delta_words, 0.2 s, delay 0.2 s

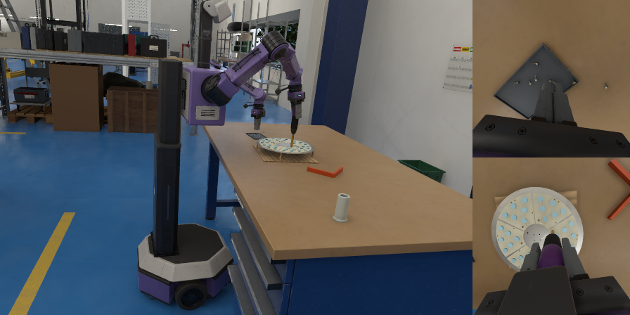R 331 296 1773, 20 98 5, 25 0 -97, 36. L 172 474 2221, 3 100 -2, 56 0 83, 6. Base. Camera 523, 2 29 96, 100 -8 0

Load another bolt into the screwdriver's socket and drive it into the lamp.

R near 1 tipaway 0 close 35 L right 6 up 5 away 4 tipnear 1 ccw 40 tipright 4 open 2 B500500500
